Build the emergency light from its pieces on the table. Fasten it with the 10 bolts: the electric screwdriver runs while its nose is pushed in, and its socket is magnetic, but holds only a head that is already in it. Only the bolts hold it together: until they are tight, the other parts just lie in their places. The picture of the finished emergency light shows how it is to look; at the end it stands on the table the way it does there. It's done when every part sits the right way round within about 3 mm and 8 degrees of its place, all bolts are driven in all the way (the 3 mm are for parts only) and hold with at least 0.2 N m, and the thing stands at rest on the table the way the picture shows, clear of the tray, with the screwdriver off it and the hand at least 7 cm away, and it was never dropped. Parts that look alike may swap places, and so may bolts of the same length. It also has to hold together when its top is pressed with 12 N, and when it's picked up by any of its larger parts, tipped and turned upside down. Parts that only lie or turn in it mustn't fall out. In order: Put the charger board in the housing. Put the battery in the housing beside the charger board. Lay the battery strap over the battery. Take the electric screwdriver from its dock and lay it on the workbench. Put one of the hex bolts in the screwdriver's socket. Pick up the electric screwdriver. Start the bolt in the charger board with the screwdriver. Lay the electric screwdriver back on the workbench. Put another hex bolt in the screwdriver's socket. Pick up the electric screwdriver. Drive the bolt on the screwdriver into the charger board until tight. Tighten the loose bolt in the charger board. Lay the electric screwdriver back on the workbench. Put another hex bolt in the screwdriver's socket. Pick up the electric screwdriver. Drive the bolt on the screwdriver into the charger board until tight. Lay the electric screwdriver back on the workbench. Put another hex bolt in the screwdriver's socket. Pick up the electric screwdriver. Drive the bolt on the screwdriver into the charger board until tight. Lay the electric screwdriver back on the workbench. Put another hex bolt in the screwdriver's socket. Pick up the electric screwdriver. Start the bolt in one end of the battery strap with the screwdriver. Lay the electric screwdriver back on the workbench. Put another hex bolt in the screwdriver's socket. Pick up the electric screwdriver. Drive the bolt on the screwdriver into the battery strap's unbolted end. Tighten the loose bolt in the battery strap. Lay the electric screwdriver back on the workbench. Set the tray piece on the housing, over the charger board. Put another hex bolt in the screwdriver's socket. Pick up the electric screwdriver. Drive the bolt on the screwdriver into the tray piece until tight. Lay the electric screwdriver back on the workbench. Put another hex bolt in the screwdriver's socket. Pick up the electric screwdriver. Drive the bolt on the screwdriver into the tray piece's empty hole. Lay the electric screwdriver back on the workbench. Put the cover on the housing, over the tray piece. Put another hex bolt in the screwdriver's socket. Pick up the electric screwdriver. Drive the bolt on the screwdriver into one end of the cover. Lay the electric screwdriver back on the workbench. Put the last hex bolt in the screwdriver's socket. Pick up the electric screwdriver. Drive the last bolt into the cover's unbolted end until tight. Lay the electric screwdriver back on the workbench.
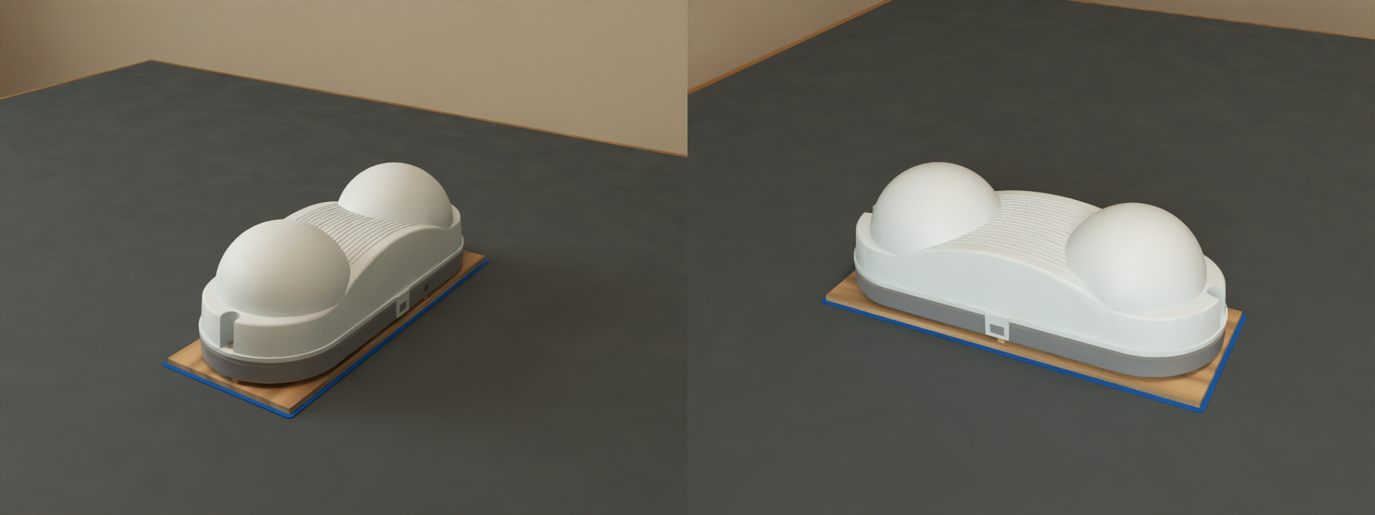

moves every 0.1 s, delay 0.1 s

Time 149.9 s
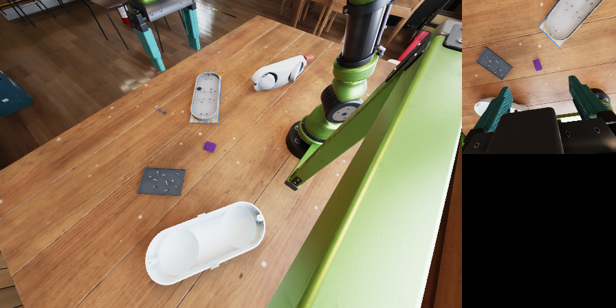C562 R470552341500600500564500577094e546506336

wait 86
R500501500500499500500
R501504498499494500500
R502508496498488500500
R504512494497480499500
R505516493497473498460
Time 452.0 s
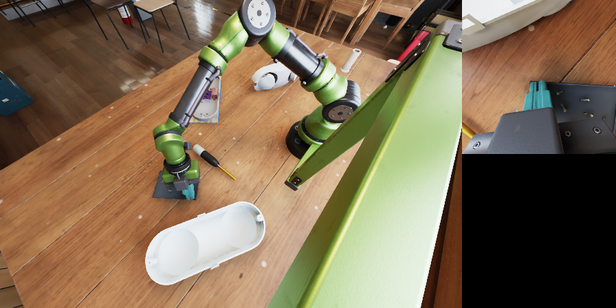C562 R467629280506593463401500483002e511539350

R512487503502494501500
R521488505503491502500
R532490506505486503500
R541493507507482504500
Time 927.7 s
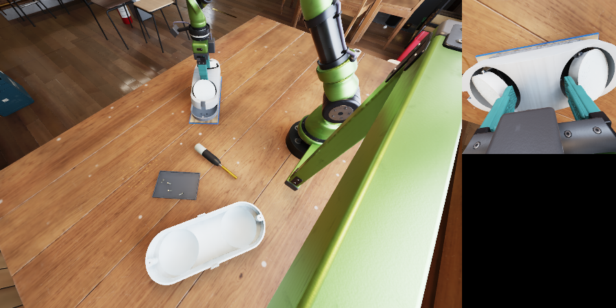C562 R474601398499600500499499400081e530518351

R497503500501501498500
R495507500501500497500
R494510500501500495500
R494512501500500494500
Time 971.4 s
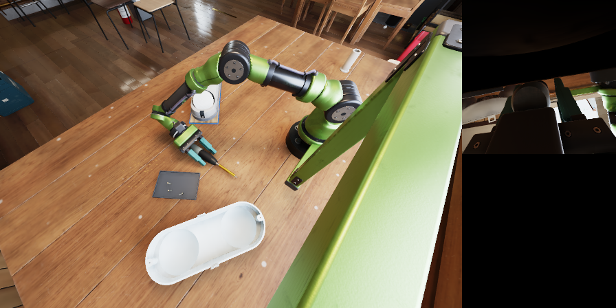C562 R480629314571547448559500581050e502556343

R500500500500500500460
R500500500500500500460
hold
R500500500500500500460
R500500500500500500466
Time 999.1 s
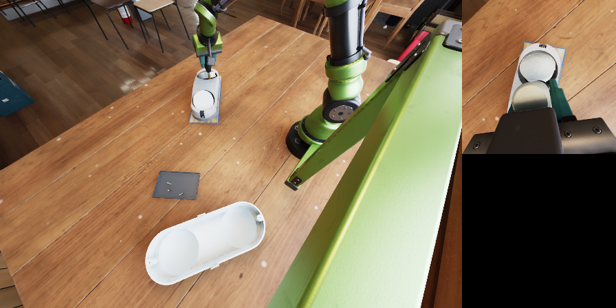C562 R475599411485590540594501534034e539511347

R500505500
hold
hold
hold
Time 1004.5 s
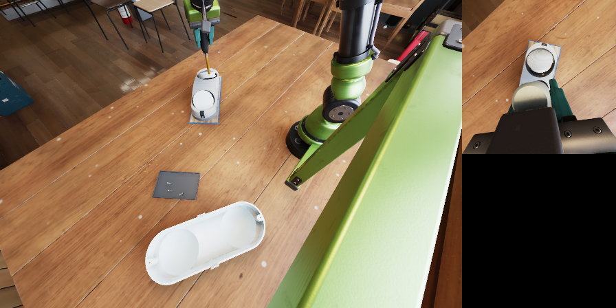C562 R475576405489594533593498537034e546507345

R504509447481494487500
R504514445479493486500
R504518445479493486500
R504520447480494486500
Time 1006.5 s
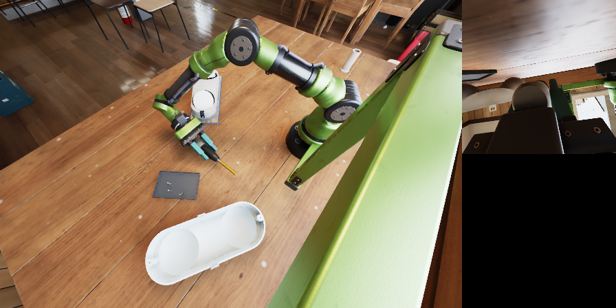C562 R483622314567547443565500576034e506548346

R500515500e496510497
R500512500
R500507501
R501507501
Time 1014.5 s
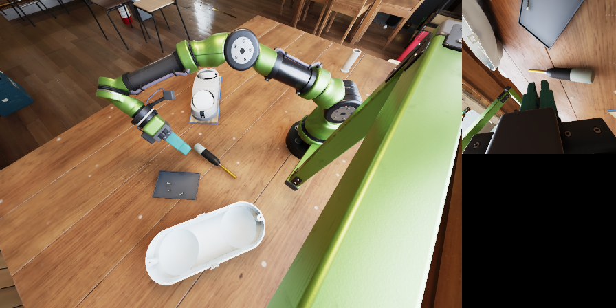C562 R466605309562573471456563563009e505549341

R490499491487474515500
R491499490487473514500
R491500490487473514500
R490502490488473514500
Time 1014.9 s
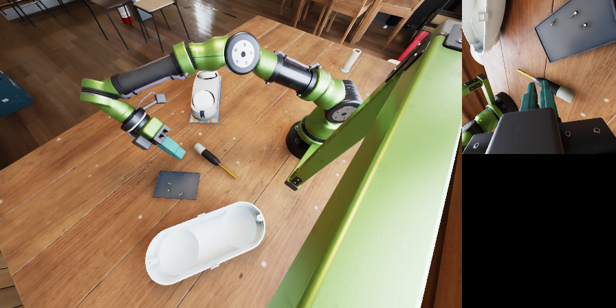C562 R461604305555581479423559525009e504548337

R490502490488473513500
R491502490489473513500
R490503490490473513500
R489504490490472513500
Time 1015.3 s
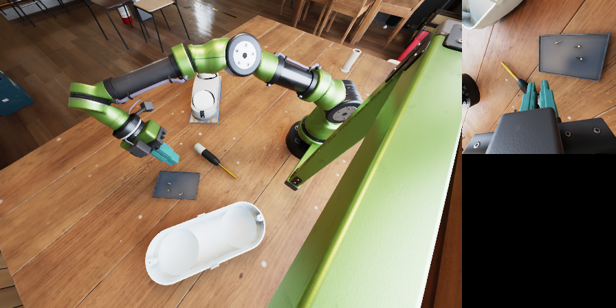C562 R457605300545588485411542480009e505548335

R489506489490471513500
R489508489491472512500
R489511490492473511500
R490514492493474511500
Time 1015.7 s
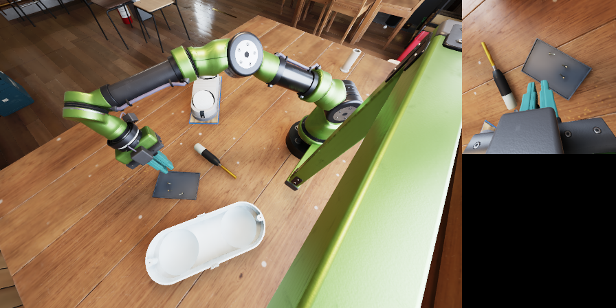C562 R452608295533594489424519438009e505548333

R492516493494479510500
R494519494496484507500
R496519496497489505500
R498518498498493503500
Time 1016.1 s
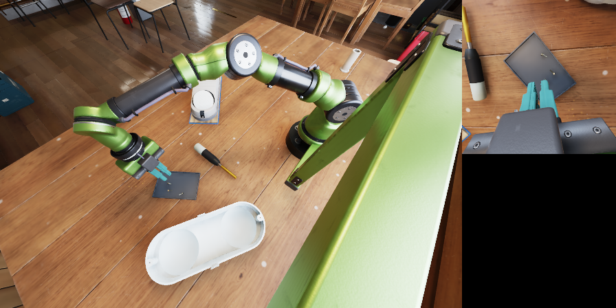C562 R449615292523597490447504415009e504549333

R498514499499495502500
R499510498499497502500
R500506498500498501500
hold
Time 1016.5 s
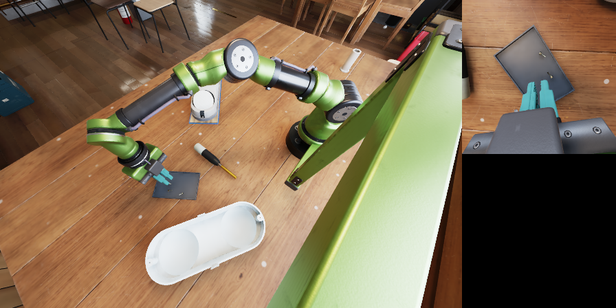C562 R448621291520597489455500411009e503551334

hold
hold
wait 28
R500501500e499504503
R500504499
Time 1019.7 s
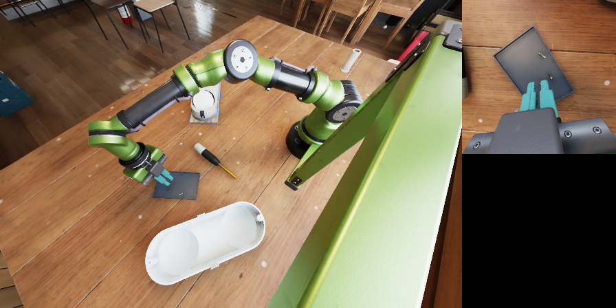C562 R448622291520597490455500410009e503551334

R501508499500499500500
R503513499500497500500
R503516499500497500500
R503515499500498500500
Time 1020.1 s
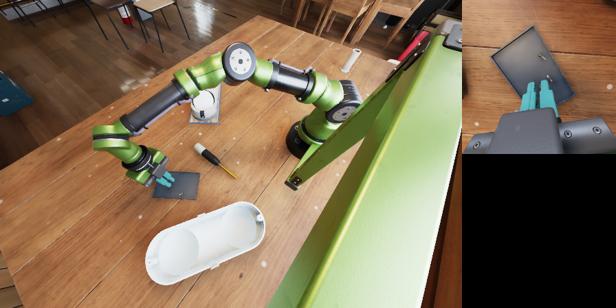C562 R449625290521597490457500410009e502553335

R503511498
R501507499500499500500
R500504500
R500502500
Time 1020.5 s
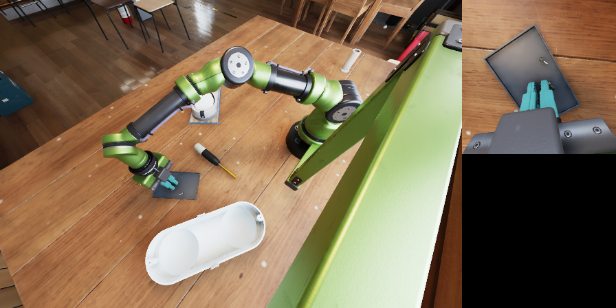C562 R450631290521597491460500409009e502555335

R500502500500500500503
R500502500500500500503
R500502500500500500503
R500502500500500500503
R500502500500500500497
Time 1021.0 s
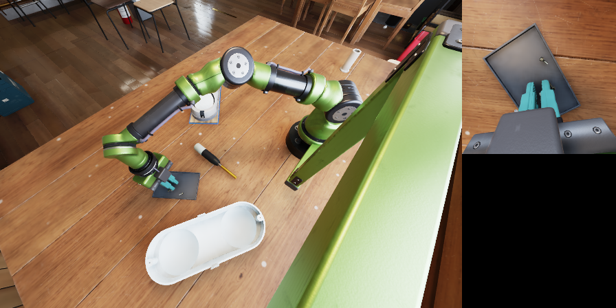C562 R450631290521597491460500408011e502555335

hold
R500502500500500500497
R500502500500500500497
R500502500500500500497
hold
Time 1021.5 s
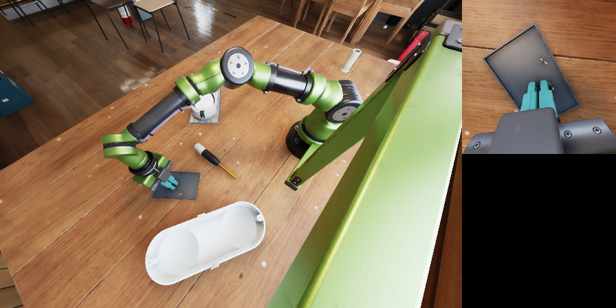C562 R450631290521597491460500408007e502555335

hold
hold
R501502500500500500497
hold
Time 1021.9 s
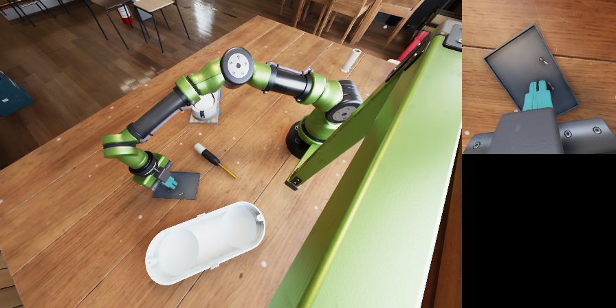C562 R450631290521597491460500408002e502555335

hold
R501502500500500499504
hold
hold
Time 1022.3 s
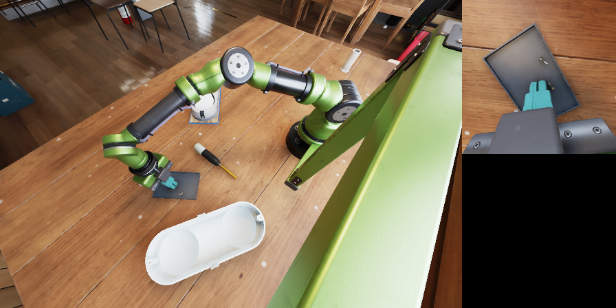C562 R450631290521597491460500408002e502555335

hold
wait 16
R500501500500500500490
R501499500
R501495500
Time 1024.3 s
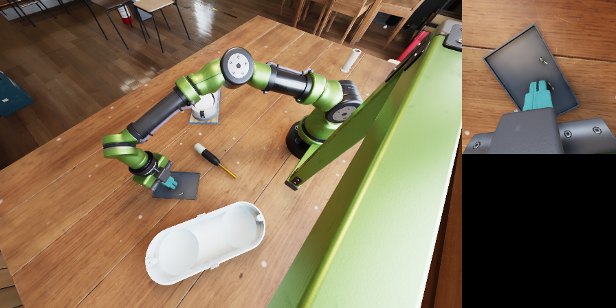C562 R450631290521597491460500408002e502555335

R501490500
R504486499500501500500
R510482499500502501500
R518481500501502502500
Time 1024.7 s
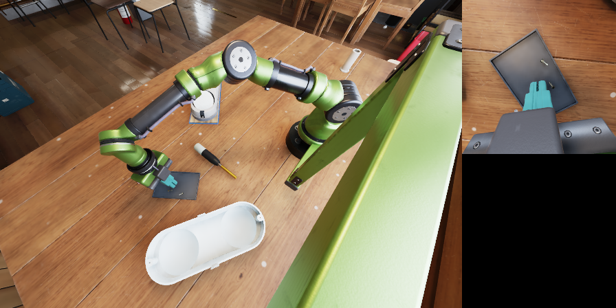C562 R451626290520597491459500409002e503553336

R530481500502504503500
R539483500503505504500
R544487501503506505500
R548491501504506505500e526466516
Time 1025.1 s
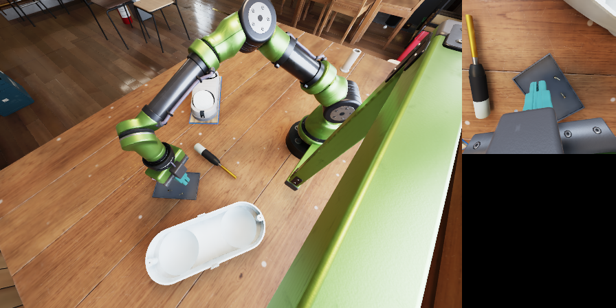C562 R465618290514599493453500412002e510538343

R550497500504506505500
R550503500504506505500
R549508500503507505500
R547512499503507505500
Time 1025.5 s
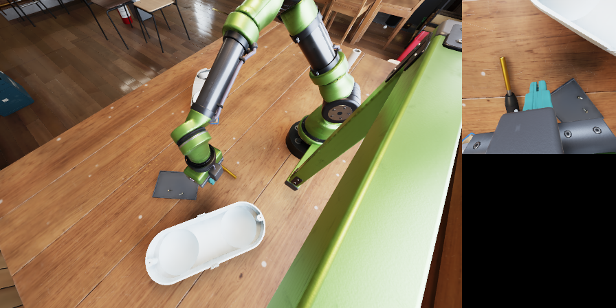C562 R487618290504600498444501417002e522524348

R543515499503506504500
R538518500503505504500
R531518501503504503500
R523516501502503502500
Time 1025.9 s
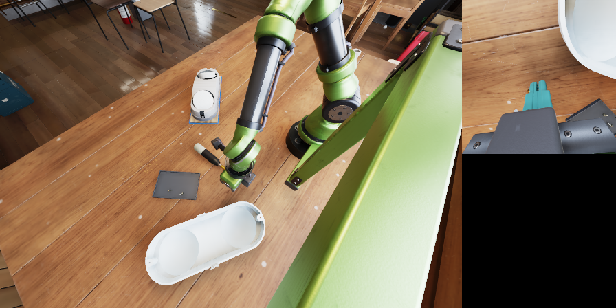C562 R505625290497600502437500422002e530517343

R514511502501502501500
R508506501500501501500
R503503501
hold
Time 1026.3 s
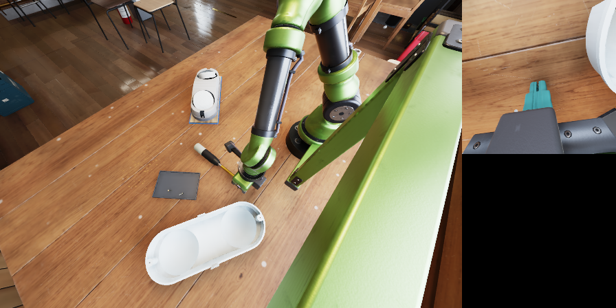C562 R511629290495600504435500424002e531515340

R500500500
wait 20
R499500501
R496501502
R495501502
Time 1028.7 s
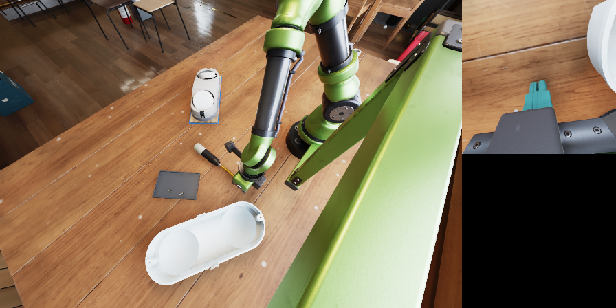C562 R511629291495600504435500424002e530515340

R495501503500500499500
R495500503
R496500502498500498500
R497500502496500496500
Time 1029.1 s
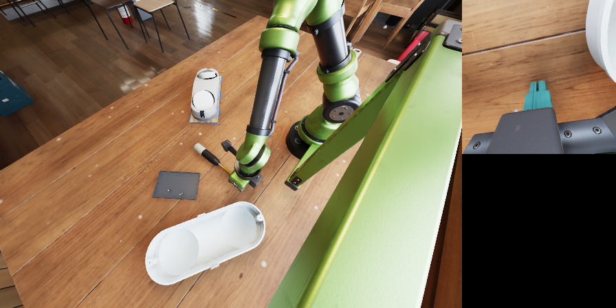C562 R509629292496600504435500424002e529516341

R498499501495500494500
R499499501495500493500
R499500500494500493500
R498500499495500494500
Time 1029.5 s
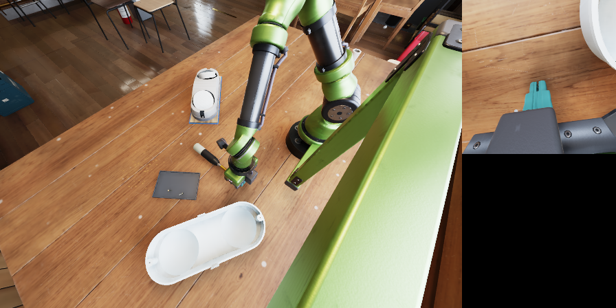C562 R508629292505600497435500424002e527519347

R496500499497500497500
R495500499499500498500
R495500499499500499500
R497501498499500499500
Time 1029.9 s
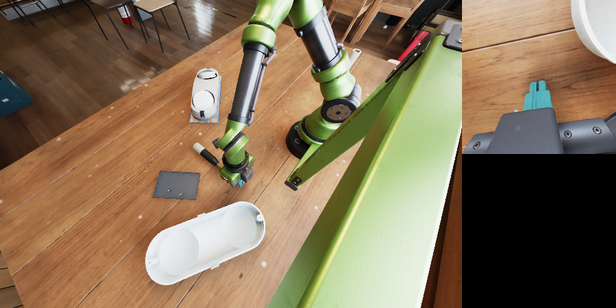C562 R507629292511599491435500424002e525523352

R497501499
R498500501
R499500503500500500500
R500500504
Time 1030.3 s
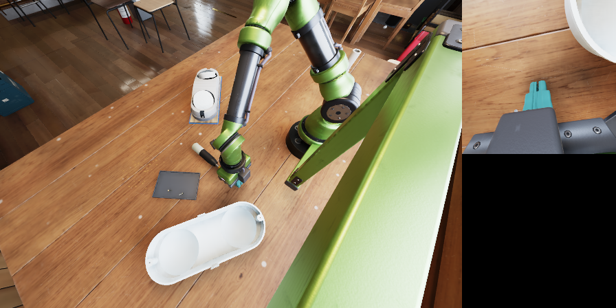C562 R506629291513599490435500424002e524524352

R501500505
R502500506499501499500
R502501506
R502501505499500499500
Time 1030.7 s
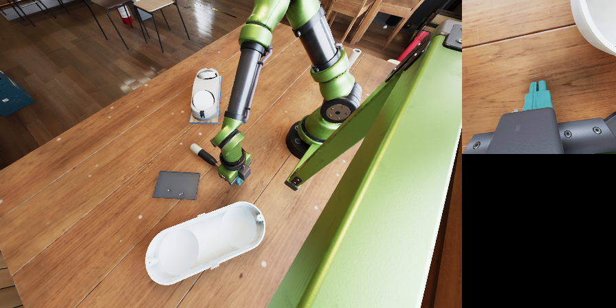C562 R506629293513598489435500424002e525524354

R501500504499499499500
R500499503498500498500
R499499502497500496500
R498499501496500495500
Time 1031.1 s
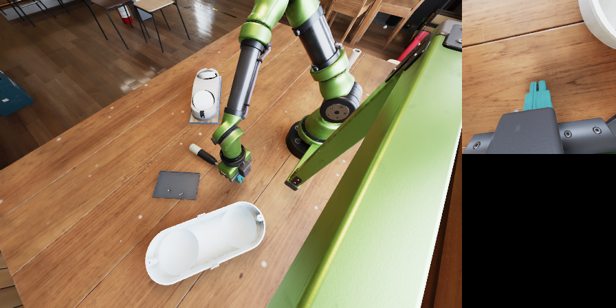C562 R507629295516598486435500424002e525524357

R498499501495500494500
R498499501496500495500
R499498501496500496500
R500498500497500497500
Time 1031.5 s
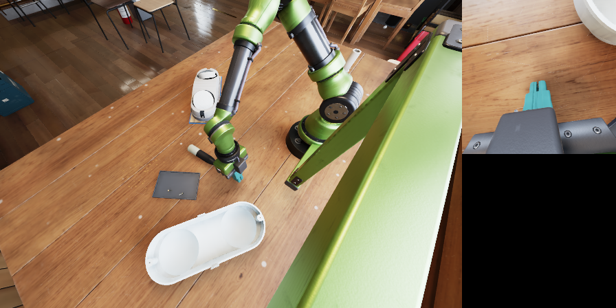C562 R506629295524595480435500424002e523529362

R501499499499500498500
R502499498500500498500
R503498498499500498500
hold
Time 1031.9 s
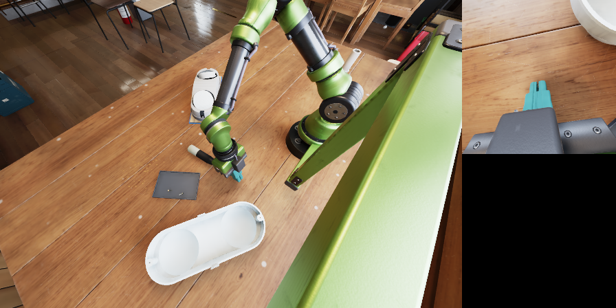C562 R506628295527594478435501424002e523530364

hold
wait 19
R500500499500500500518
hold
hold
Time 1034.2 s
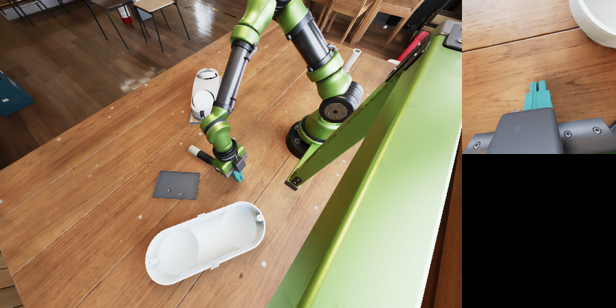C562 R507628295528593477435500424002e523531364

hold
hold
hold
hold
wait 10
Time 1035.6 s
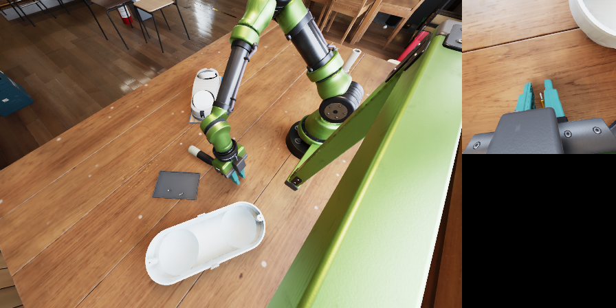C562 R507628294528593477435500424020e523531364

hold
hold
hold
hold
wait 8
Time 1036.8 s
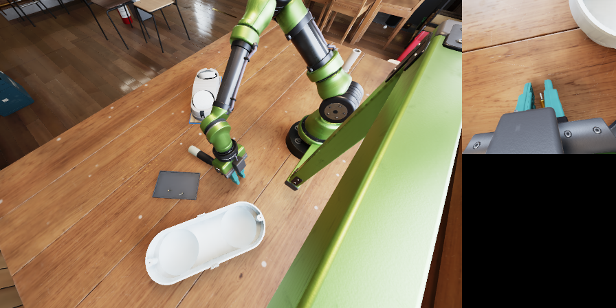C562 R507628294528593477435500424020e523531364

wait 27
R499498501
R498494501
R497489502500501500500
R496484504
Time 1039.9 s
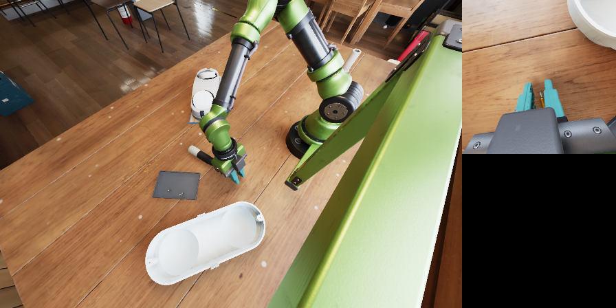C562 R506626295528593477435500424020e523530364

R494480506502504498500
R492479507504509495500e506495502
R491481507505514492500
R490485508508519489500
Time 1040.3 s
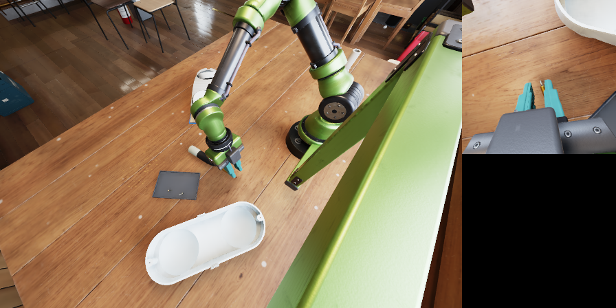C562 R503617297530593477428507431020e527527365

R489487509510523487530
R489489508511525486500
R490492508512525485500
R490494509512525485500
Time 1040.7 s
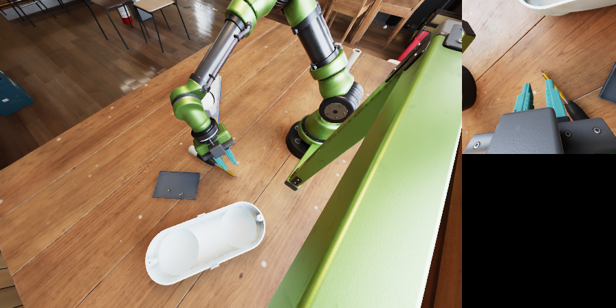C562 R498611301541589479413531463031e526526362

R490495509513525485500
R489497508513524485500
R489498507514524485500
R489498507514524484500
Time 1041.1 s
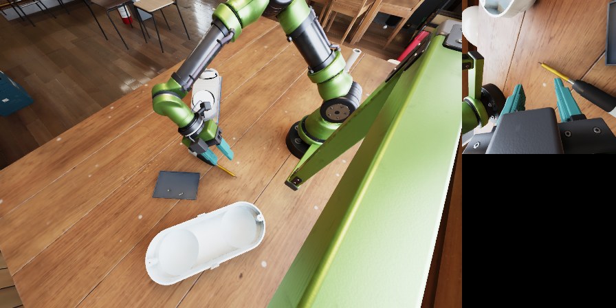C562 R493609305553582478417555505050e522528358

R489499508515523484500
R488500508515523485500
R488501508516523485500
R488502508516522484500
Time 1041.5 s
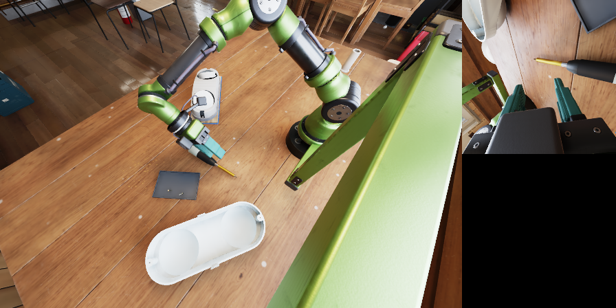C562 R488609309563573474442567546050e516533354

R488503508516522484500
R488504507517522484500
R489505507517521484500
R489507507517521484500
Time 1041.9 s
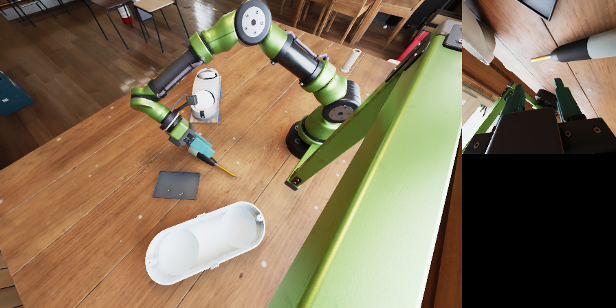C562 R483610312571563469480560577050e510540351

R489508507517521484500
R488508507518520484500
R488510507518520484500
R488512507517520484500
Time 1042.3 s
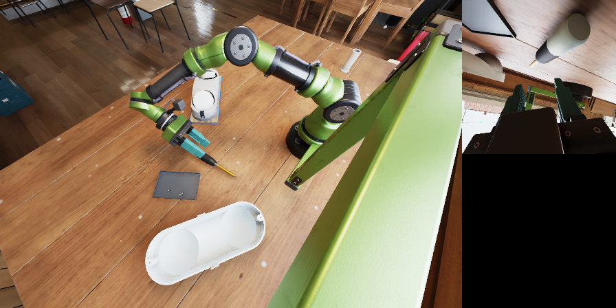C562 R477614315575554462520537591050e505550348

R488512507516518485500
R489513506515516487500
R491512504512513490500
R494509503508509493500
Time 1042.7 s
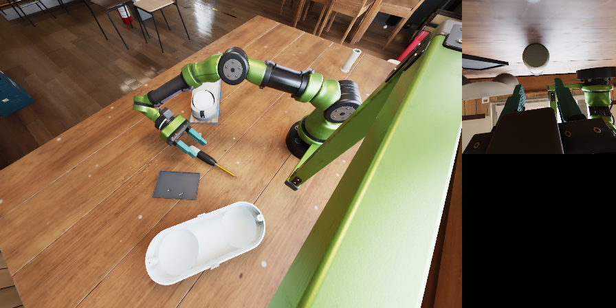C562 R472619318575548454549507587050e502561347

R496506501504505496500
hold
hold
hold
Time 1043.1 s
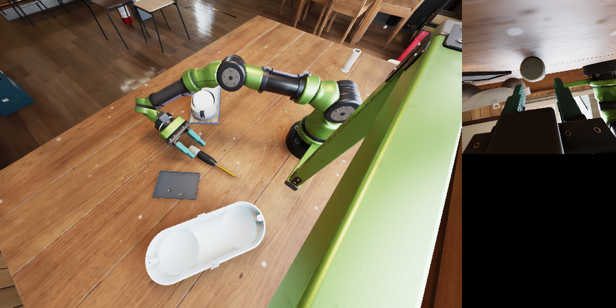C562 R471621318574547451555500584050e501565347

hold
hold
hold
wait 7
R503503499
